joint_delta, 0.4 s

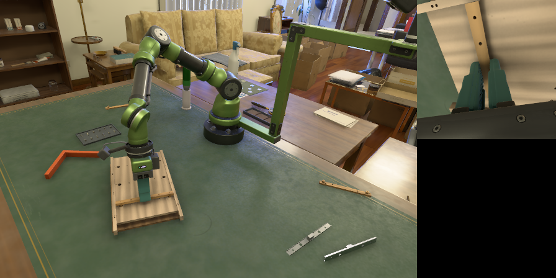R joints 29 56 63 96 -68 62 -123, 464 141 808, 9 19 -98, -41 -89 -21, 12. Camera 721 629 1331, -60 -60 -53, -73 69 5

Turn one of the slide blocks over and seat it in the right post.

R465497478472494542487489
